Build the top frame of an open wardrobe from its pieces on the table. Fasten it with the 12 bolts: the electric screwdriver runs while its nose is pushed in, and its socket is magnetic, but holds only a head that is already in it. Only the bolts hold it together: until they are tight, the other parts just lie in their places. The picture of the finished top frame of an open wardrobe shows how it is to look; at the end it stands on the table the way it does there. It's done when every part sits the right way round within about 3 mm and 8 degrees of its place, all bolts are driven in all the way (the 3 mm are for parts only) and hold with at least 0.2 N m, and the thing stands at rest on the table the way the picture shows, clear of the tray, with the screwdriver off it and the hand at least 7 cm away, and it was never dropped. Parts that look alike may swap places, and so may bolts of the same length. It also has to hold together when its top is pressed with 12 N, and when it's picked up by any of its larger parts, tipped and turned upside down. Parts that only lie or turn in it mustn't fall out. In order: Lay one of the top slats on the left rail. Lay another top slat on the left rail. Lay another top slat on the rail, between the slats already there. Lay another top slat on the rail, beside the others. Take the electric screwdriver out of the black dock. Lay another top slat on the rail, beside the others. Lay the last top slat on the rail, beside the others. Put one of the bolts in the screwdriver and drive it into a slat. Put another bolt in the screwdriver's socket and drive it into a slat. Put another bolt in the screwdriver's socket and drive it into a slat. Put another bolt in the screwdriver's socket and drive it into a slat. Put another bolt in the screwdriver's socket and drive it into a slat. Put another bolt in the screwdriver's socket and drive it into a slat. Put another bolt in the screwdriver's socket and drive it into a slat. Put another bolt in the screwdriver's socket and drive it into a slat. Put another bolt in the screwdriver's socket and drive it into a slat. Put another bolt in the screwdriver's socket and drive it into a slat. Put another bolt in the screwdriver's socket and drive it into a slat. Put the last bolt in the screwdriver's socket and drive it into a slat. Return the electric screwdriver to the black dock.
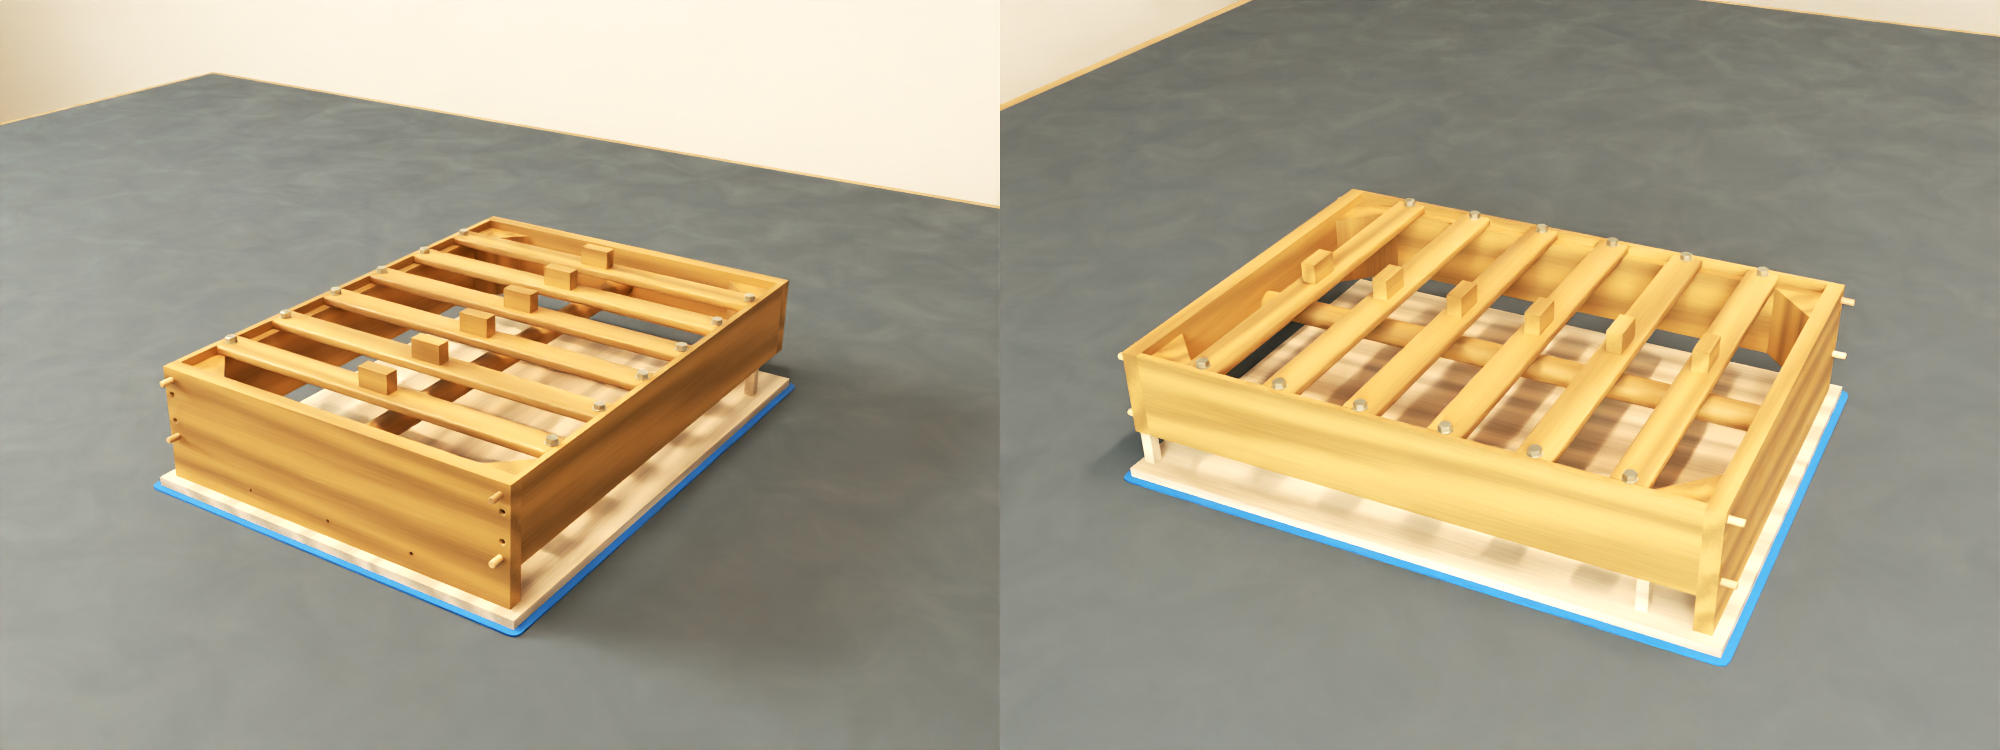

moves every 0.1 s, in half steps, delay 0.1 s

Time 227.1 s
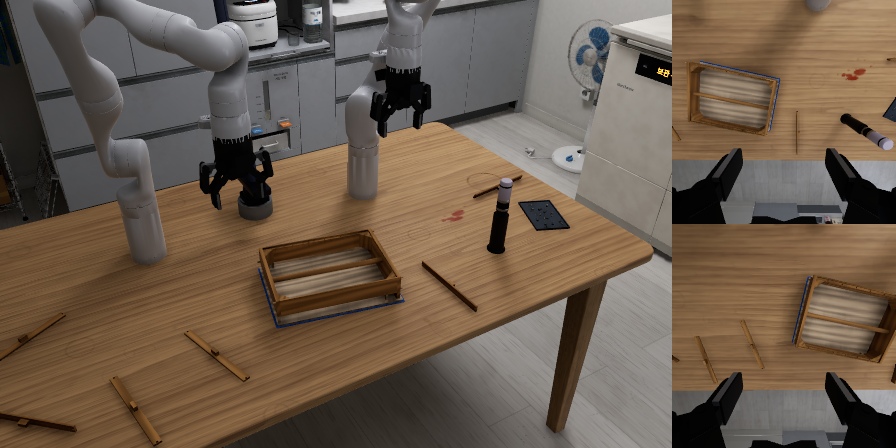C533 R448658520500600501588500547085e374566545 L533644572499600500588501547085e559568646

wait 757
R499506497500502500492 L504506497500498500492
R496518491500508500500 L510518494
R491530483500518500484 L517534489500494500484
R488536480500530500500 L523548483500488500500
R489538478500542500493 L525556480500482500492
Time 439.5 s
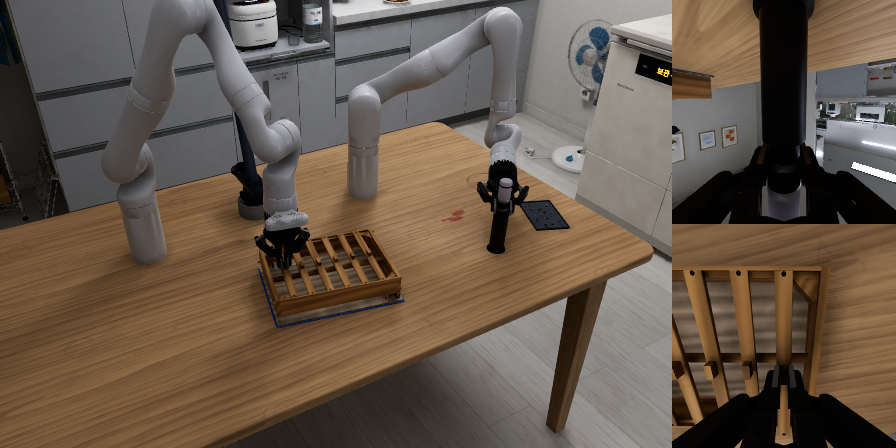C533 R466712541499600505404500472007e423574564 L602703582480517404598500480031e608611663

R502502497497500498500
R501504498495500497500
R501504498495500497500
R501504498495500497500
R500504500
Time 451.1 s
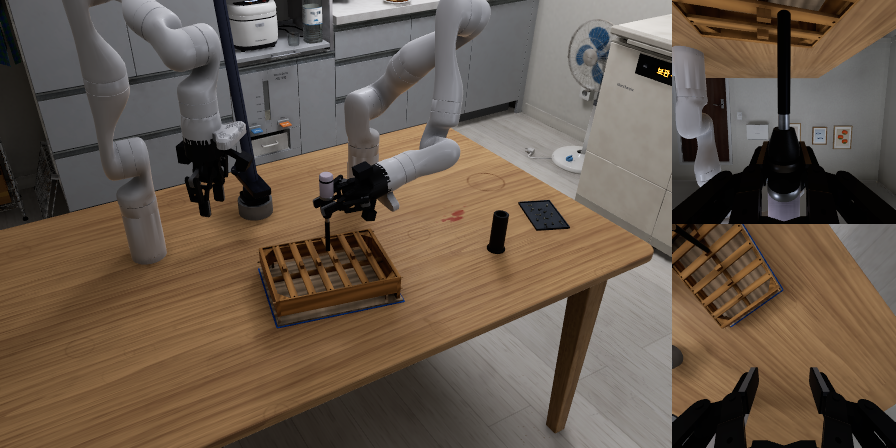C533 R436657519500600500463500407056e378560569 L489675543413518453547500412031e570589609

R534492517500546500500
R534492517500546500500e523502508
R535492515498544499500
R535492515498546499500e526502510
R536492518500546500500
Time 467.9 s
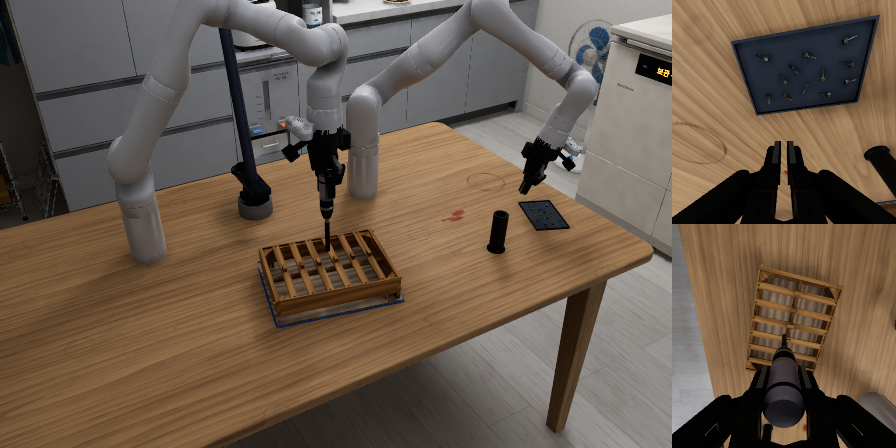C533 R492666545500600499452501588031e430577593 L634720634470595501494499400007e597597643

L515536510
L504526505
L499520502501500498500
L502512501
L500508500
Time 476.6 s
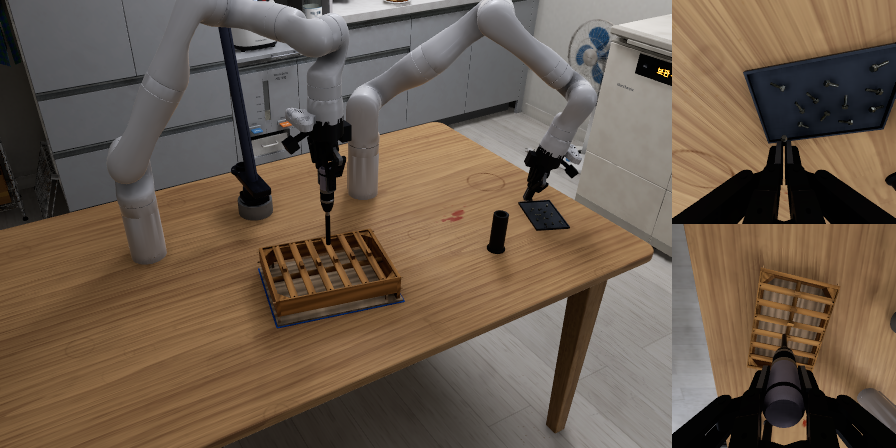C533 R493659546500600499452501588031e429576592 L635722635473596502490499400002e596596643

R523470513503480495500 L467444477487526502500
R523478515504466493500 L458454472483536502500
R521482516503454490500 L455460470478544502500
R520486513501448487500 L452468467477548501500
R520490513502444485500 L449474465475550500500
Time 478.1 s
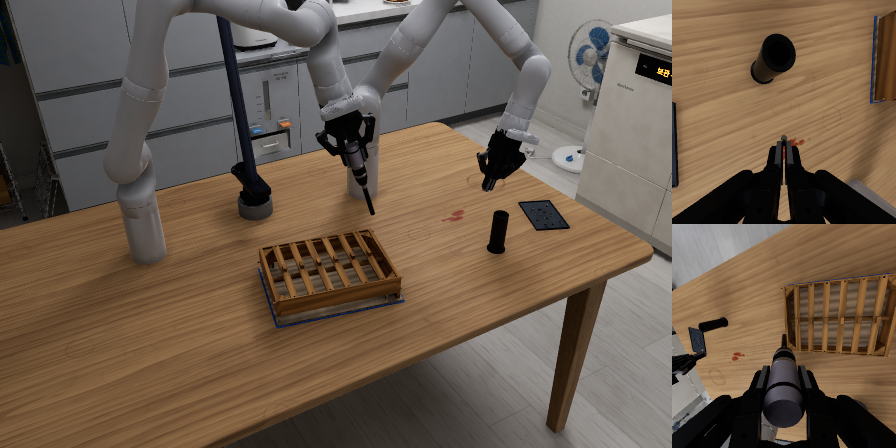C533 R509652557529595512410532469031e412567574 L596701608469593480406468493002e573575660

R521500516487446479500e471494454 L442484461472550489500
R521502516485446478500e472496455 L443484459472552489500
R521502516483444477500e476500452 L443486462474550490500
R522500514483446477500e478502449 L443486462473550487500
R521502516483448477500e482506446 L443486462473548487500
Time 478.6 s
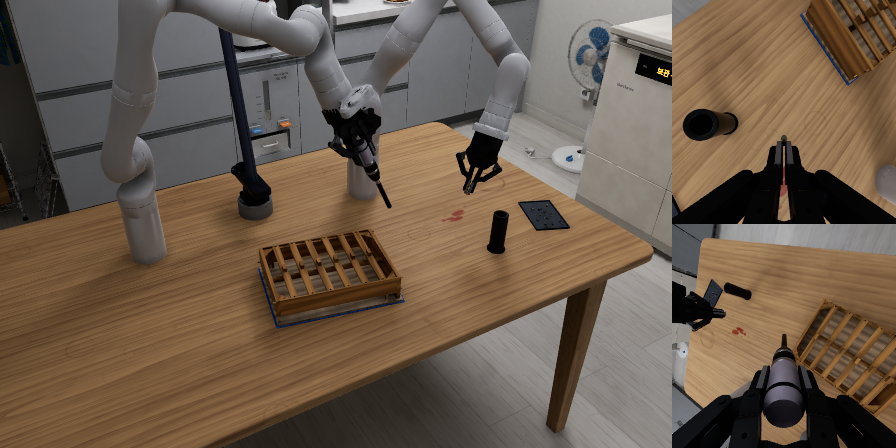C533 R514653561541590515445538426031e406567561 L581697598468591472412483544002e568572665

R521504516482450479500e484508450 L445488463474546485500
R521504516480452478500 L447490464474544485500
R523504517480454478500 L445494463476542486500
R525506516482456479500 L445500463477538487500
R527506517485464482500 L453506465483530490500
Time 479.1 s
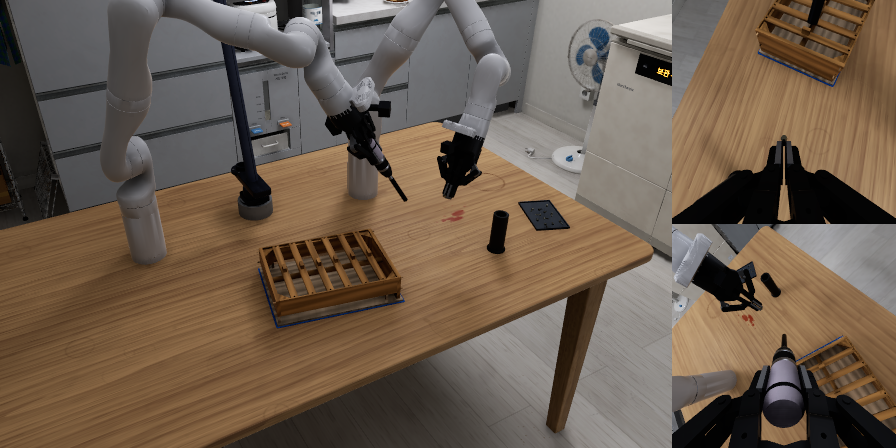C533 R520654565551584520490529405031e404568552 L566696588468588465436507577002e568572668

R530504517487476486500 L464510471486520492500
R531504517493486492500 L475512479493512496500
R530508517497494496500 L484512487497504498500
R521508512 L492510493
R511508509 L495508497
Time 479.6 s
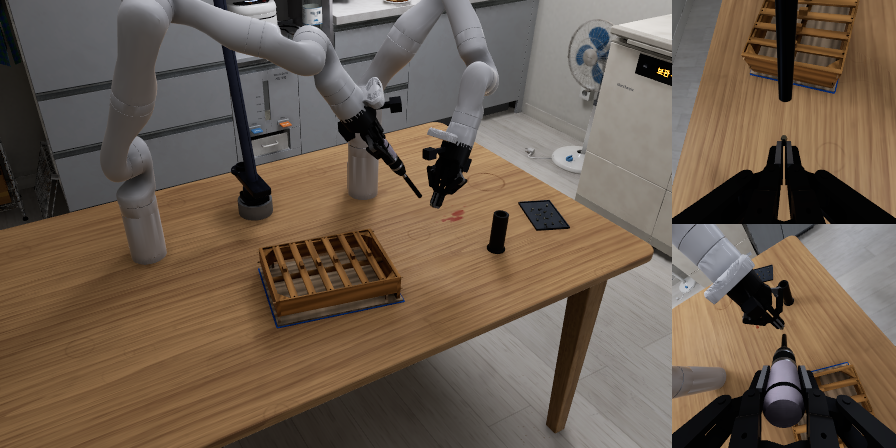C533 R528657569553582521504523403031e409571550 L560698583467587462445515582002e571574667

L499504497500500500500
hold
R500498500
hold
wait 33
R503504502
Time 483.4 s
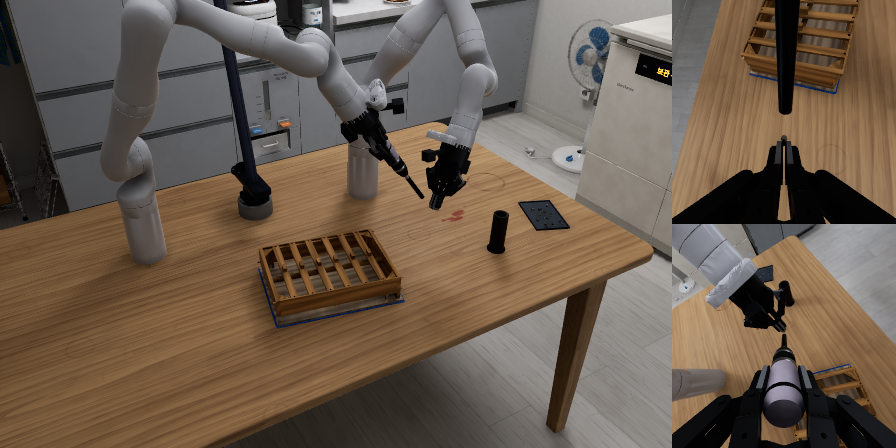C533 R528657569554582521504523403031e410571550 L559699582467587462445515582002e571574666

R511512504
R517522507
R519526506
R515524506
R511514504
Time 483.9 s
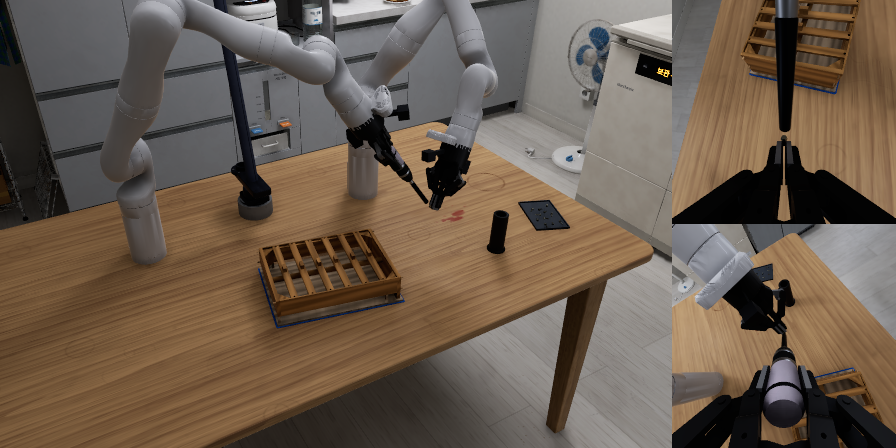C533 R532663571553582521504523403031e415574550 L559699582467587462445515582002e571574666

R508506502 L500498500
R503506502
R502506501
R503504502
R503504502497494498500
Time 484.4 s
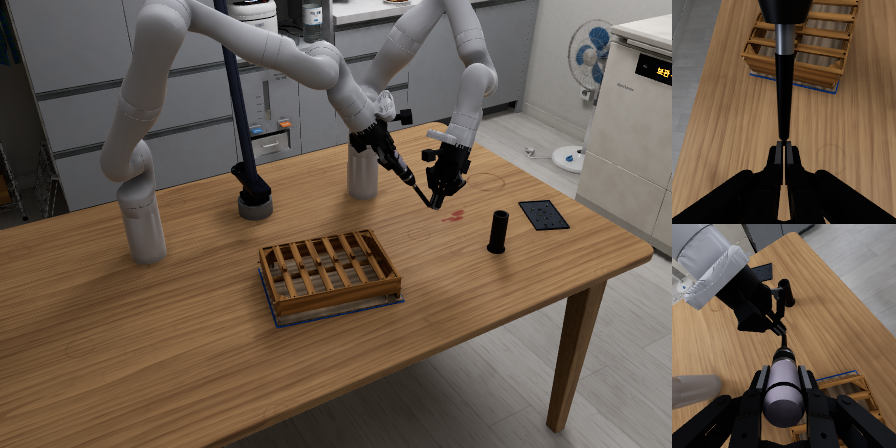C533 R533665571554582521504523403031e417574549 L560699582467587462445515582002e571574666

R503504502492488498500
R501504503489480496500
R501504503483472493500
R499504502482468492500
R502502501480468491500
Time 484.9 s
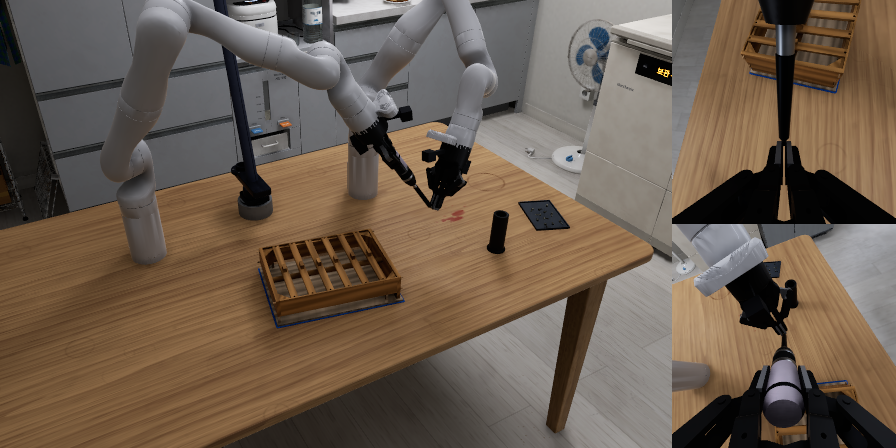C533 R534665572554582521524510403031e417575547 L560699582468587463445515582002e571574666

R502502501480468491500 L498498499
R502502501480468491500
R500502500481468494500
R500502500481466494500
R501502498480466491500
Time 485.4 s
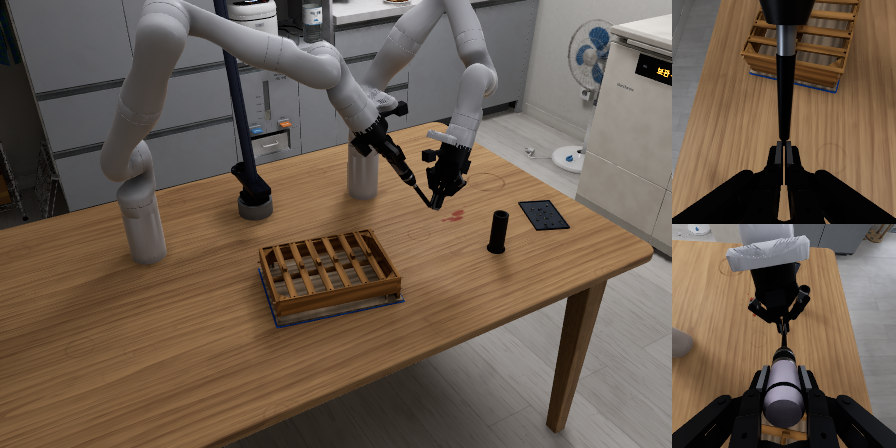C533 R534665571553582521551490414031e417577544 L560699582467587463445515582002e571574666

R503502499480468491500
R502502501479468493500
R502502501479468493500
R502504501482468492500
R502504501482468492500
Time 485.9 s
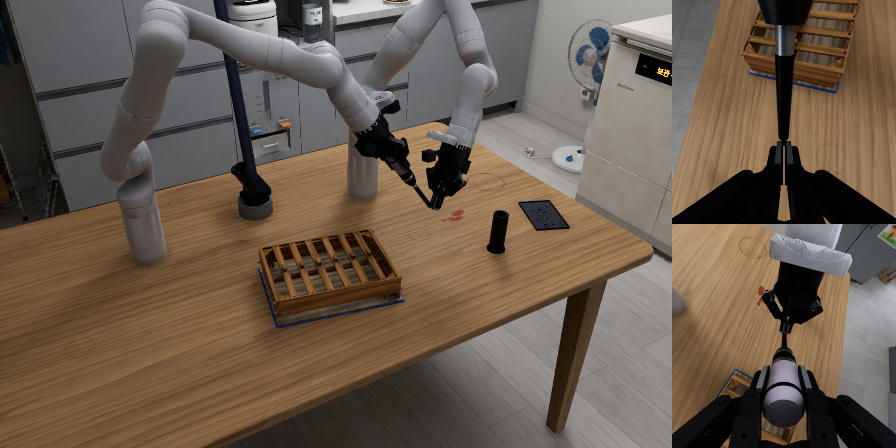C533 R534665571553582521572470437031e417579540 L560699582468587463445515582002e571574666

R502504501479466493500
R502504501479468493500
R502504501487478495500
R502504501495490497500
hold
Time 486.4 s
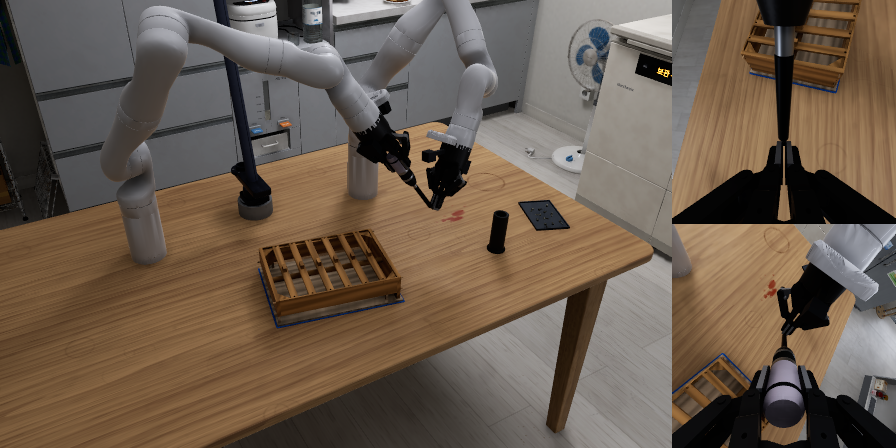C533 R534665571553582522581459459031e418580538 L560699582468587463445515582002e571574666

hold
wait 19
R499502502
R497498501
R496496500500500500500
hold
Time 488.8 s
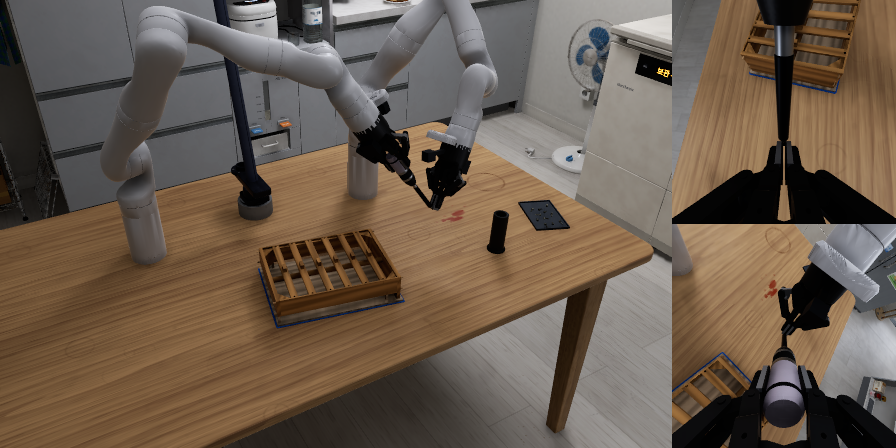C533 R534665571553582521581458459031e417580538 L559699582467587463445515582002e571574666

hold
R503500499
R503502499502502501500
R502504501506508501500
R502504501510516503500
R502502501513524505500
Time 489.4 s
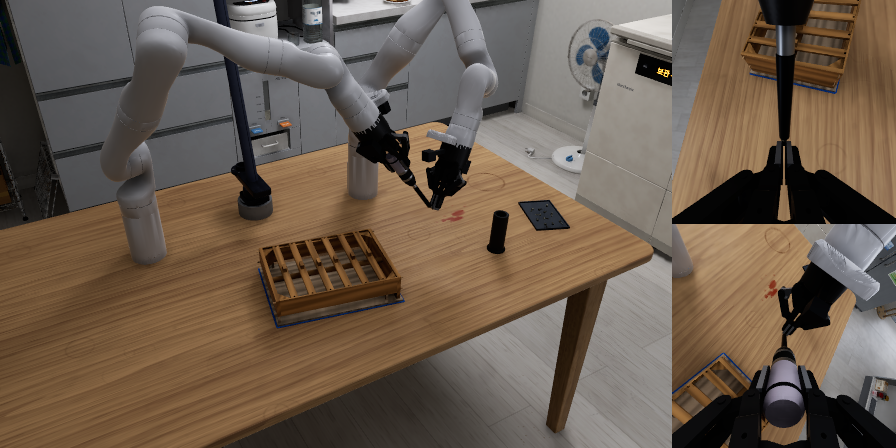C533 R534665571553582522580460455031e417580538 L560699582467587463445515582002e571574666

R502502501518528508500
R502502501521532507500
R501502503521532507500
R501502503519532506500
R501502503521532507500
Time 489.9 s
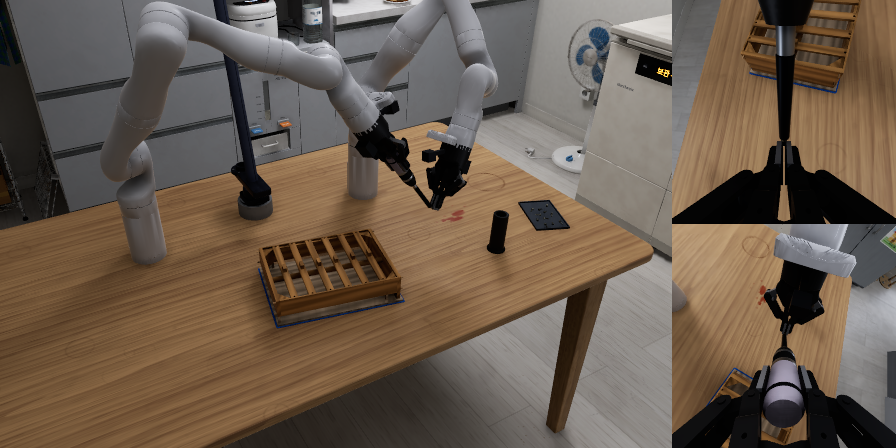C533 R534665571553582522567476429031e417578542 L560699582467587463445515582002e571574666

R502502501521534507500
R501502503520532509500
R501502503520532509500
R502502501521532507500
R502502501521532507500
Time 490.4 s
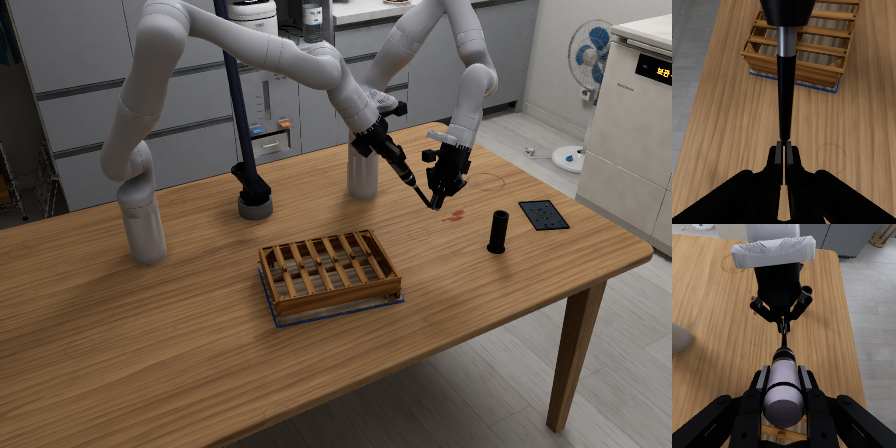C533 R534665571553582522543496410031e417576545 L560699582468587463444515582002e571574666

R502502501520532509500
R502502501520532509500
R501502503519534506500
R501504503519534506500
R502504501517528507500
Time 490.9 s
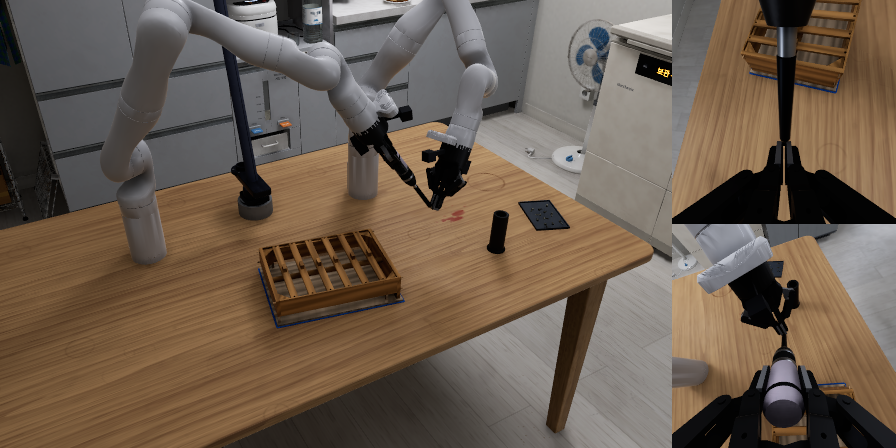C533 R534665572554581521514516402031e417575549 L560699582468587463444515582002e571574666

R502504501510516506500
hold
R502504501
hold
hold
hold
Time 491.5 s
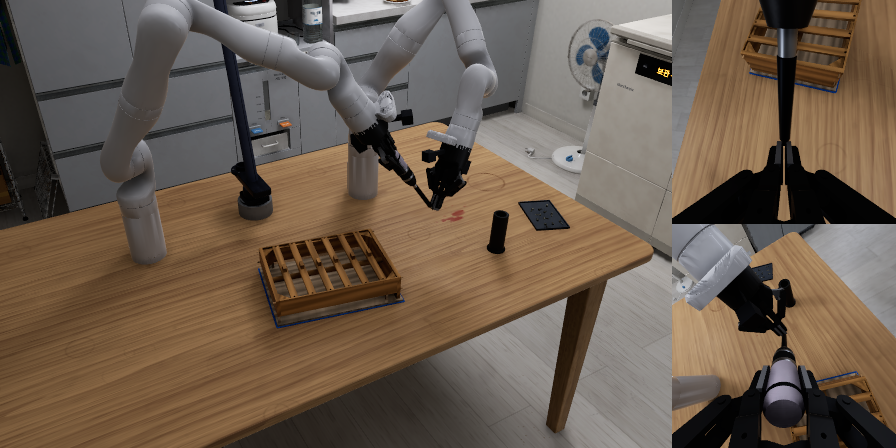C533 R534665572554582521504523403031e417574550 L560699582468587463444515582002e571574666

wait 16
R500504500
R498500499
R497496498
R497496498
hold
R503500499
R504502500
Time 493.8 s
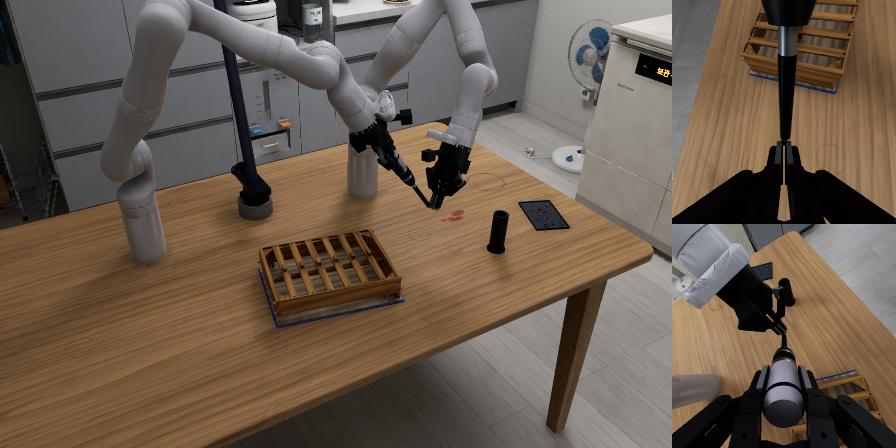C533 R533665572553582521504522403031e417574550 L559699582467587462445515582002e571574666

R503504502497494498500
R502504501491486495500
R502502501485476494500
R502502501482470492500
R502502501480468491500
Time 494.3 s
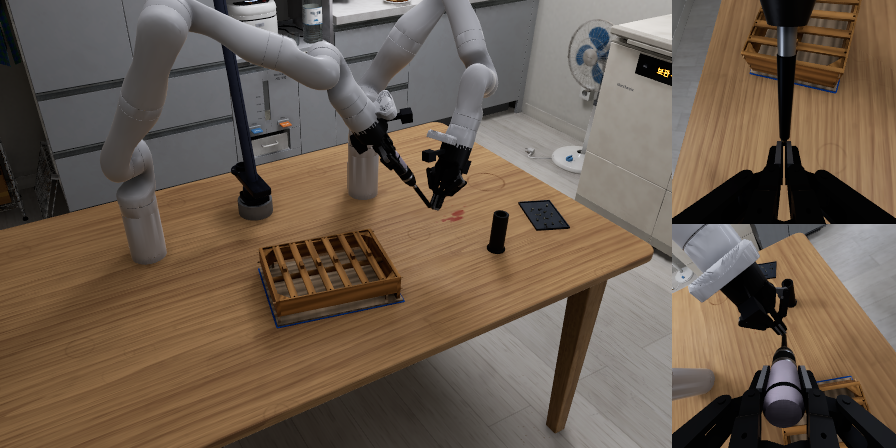C533 R534665572553582521517514402031e417575548 L560699582468587462444515582002e571574666

R502502501480466491500
R502502501480466491500
R502502501480468491500
R501502503480468491500
R502502501479466493500
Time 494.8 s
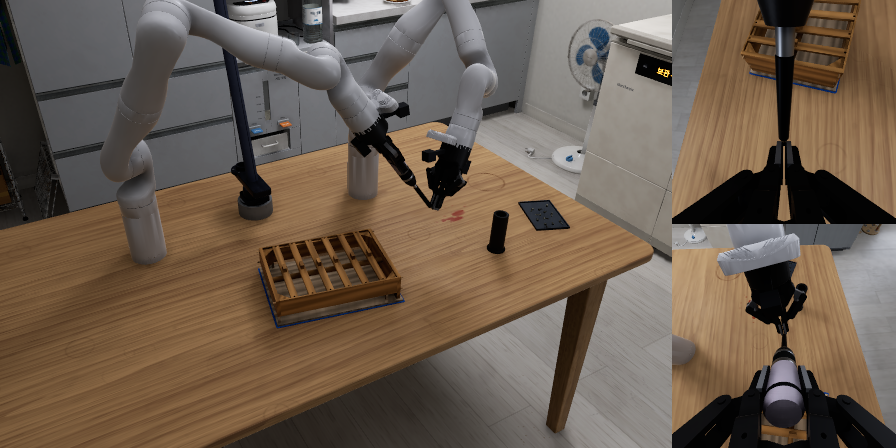C533 R534665572554582521545494411031e417576545 L560699582468587463445515582002e571574666

R502502501479466493500e506514476
R502504501482468492500
R502504501482468492500
R502504501480466491500
R501504503479468493500
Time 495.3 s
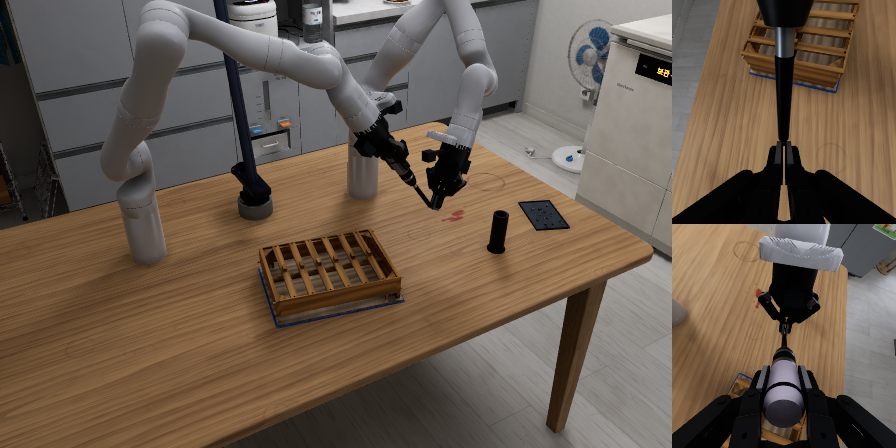C533 R534665571553582522568474431031e417579540 L560699582468587463445515582002e571574666

R501504503479468493500
R500504500479468493500
R501504498482470495500
R503504499489482496500
R502502501
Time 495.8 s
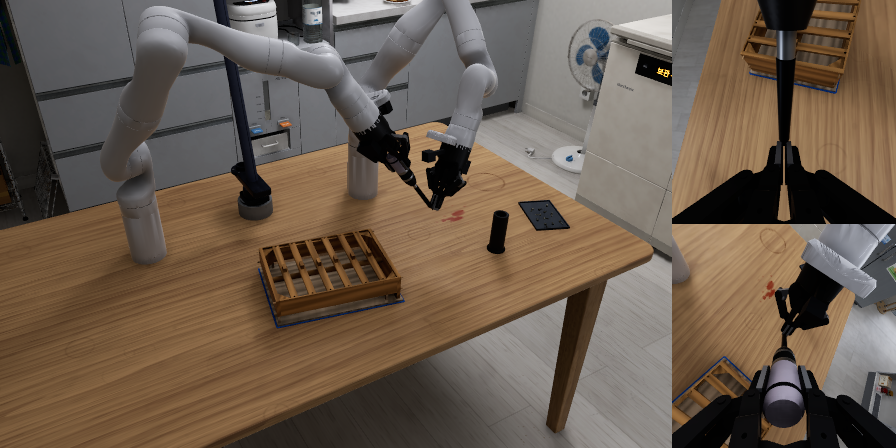C533 R534665572553582521580460456031e418581537 L559699582467587463445515582002e571574666

hold
R500502500
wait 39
L500498500499500502514
L500500500499500502508
hold
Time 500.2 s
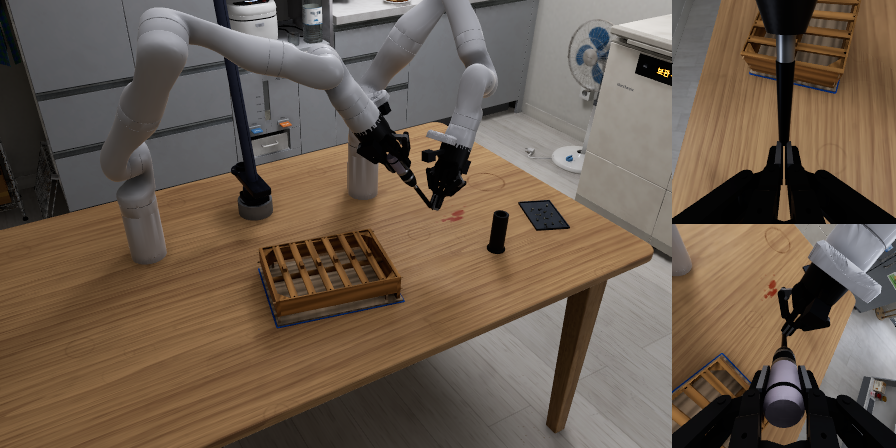C533 R534665572553582521581458459031e418581537 L560699582467587462445515582002e572574666

hold
hold
R494488499 L504492505
R486480497 L510480515
R475478495502500501500 L527478533501498498500
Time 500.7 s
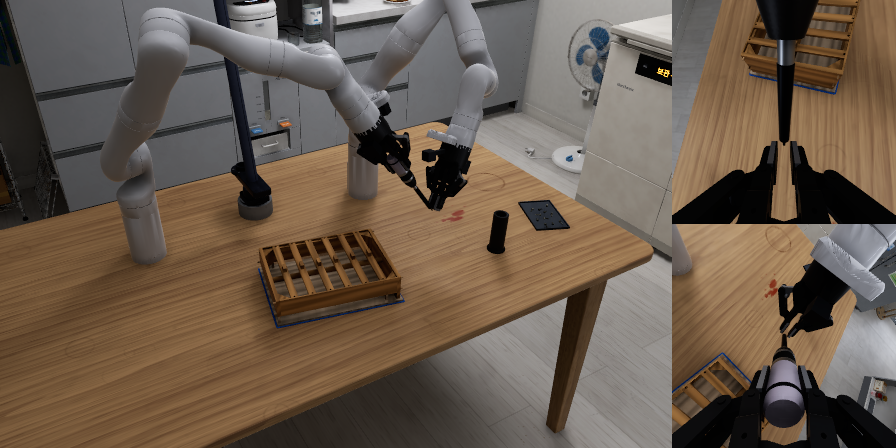C533 R533665571553582521581459459031e416580537 L560698583467586462445515582014e570573668

R465484497503502504500 L543486558503498499500
R462490499503508506500 L557498578507494499500
R462492502506514510500 L563510588509490500500
R468494505507522516500 L568520588513484501500
R474496506509530521500 L569524586517480498500
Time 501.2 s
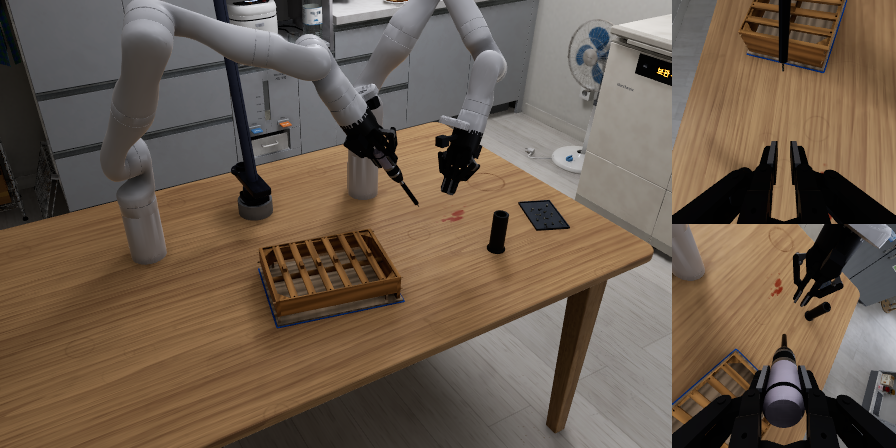C533 R524662571549585520580465451031e410575541 L573696601470588464440511579014e566572678

R480494512510536526500e519486552 L575526576523478497500
R484492512511542529500e527486570 L586526564523474497500
R486492513510546528500e533488580 L596528549524470495500
R488494514507548529500e538494583 L602530534524470493495
R490496515505550528500e542500581 L605530517524470493500
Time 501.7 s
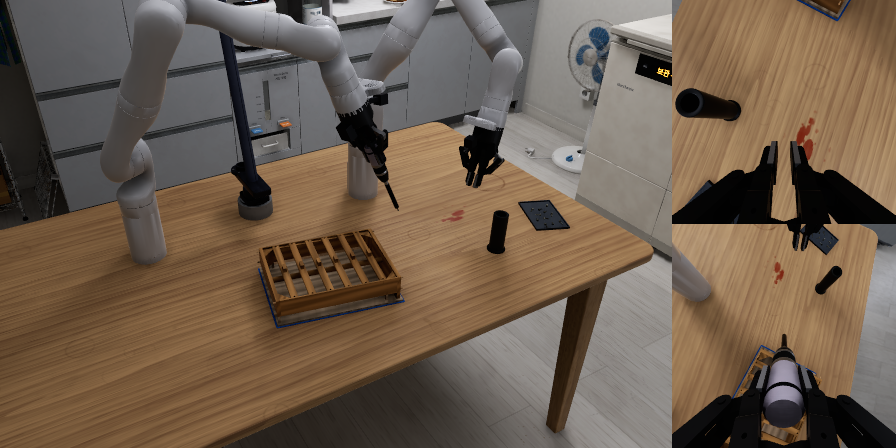C533 R519661574532594514562490422031e418572558 L596703618479595475423500564014e570574675

R490498515503552527500e547508576 L609530506523470492500
R490504515501550528500e549514573 L610528495522470489504
R490508513499550527500e549520564 L610528488520468488500
R488512514496546523500 L608528482518470487500
R483514511496540519500 L609532481517474489500
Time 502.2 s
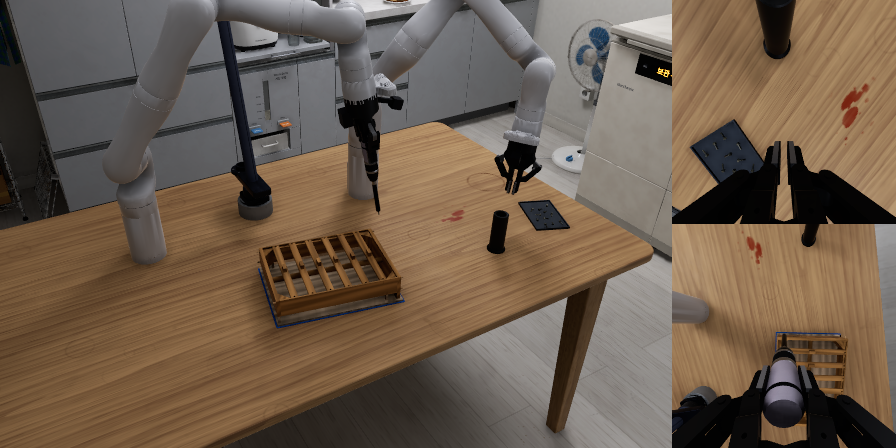C533 R516661578512599505521503402031e430576575 L624711619491599489408496539007e583582660

R479518509497530514500 L600538480515478490500
R476524505496524511500 L592548483512480491500
R474528506498516508500 L572550485508486490500
R477532503498508503500 L547548490506490494500
R484526500499502502500 L524538493
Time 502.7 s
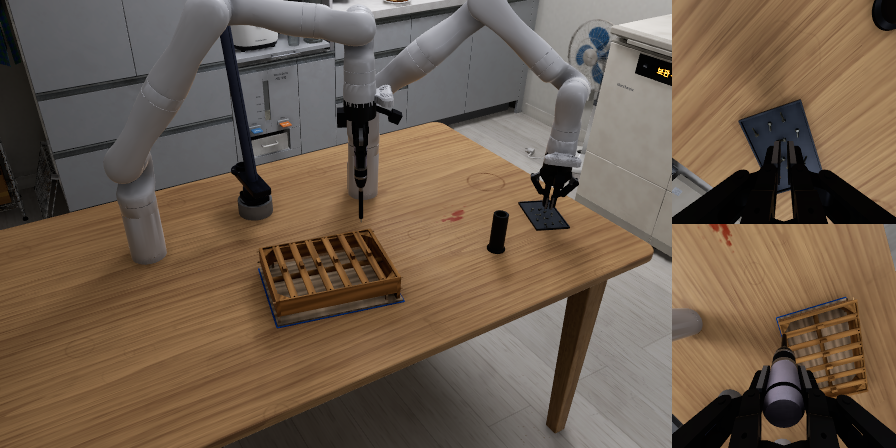C533 R510668580502600501498501400031e431577578 L647722615498600499402498522007e596595648

R493522501 L511530497
R498516499 L504520500
R500512500 L501514498499500497500
R500506500 L499510497
hold
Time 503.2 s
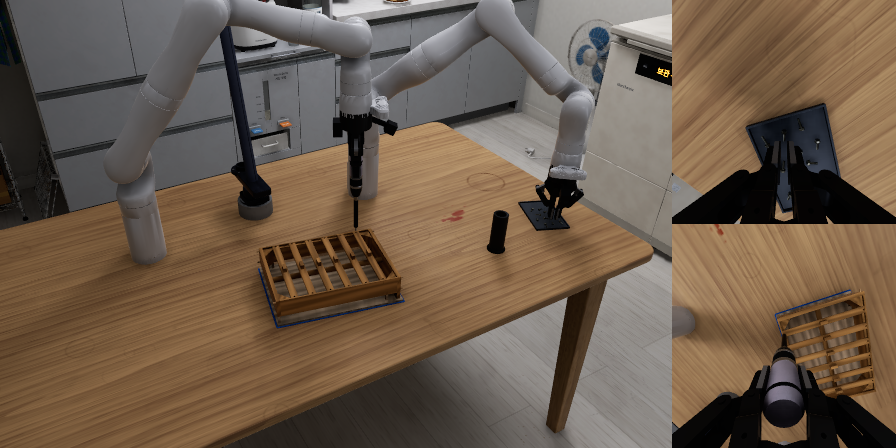C533 R509673580501600501498501400031e431577578 L649729614500600500402500520007e598598646

L500500500
R500498500500502500500
hold
hold
hold
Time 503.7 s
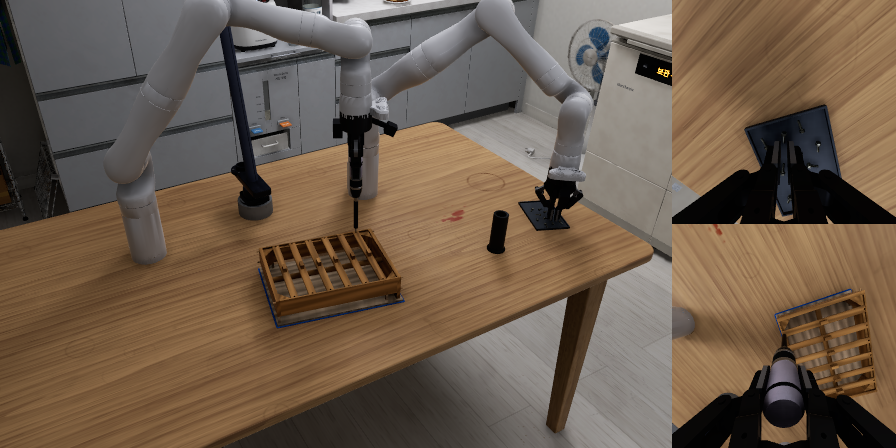C533 R509673580501600501497501400031e432577578 L649729614500600500402500520007e598598646

hold
hold
hold
hold
hold
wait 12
